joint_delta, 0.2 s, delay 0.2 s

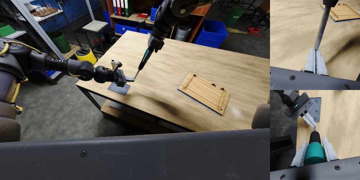R joints 125 19 -126 96 -37 40 -81, 537 -81 255, -10 38 -92, 98 -14 -17, 36. L joints 92 29 -124 110 1 -8 -96, 516 -5 99, 22 -82 -53, -97 -26 0, 2. Torso joints 659. Base. Camera 120 -3 581, 54 -3 -84, -5 -100 0

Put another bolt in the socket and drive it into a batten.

R491506520501479492593465 L499501500501502499499499 B500500500
